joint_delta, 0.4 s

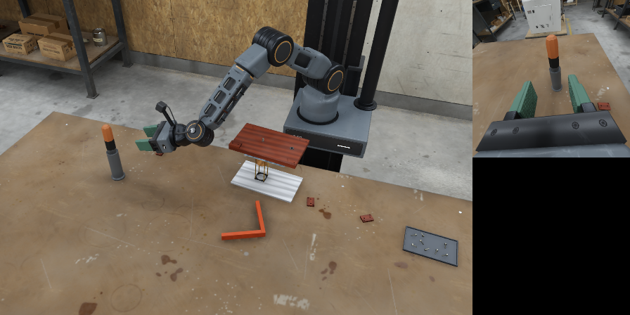R joints 33 48 83 -105 51 128, 522 -473 197, 9 -96 -27, -99 -11 6, 54. Torso joints 460. Base. Camera 1387 123 979, -72 -24 -65, -32 95 0

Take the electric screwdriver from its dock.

R549608359444499536500 B500500500
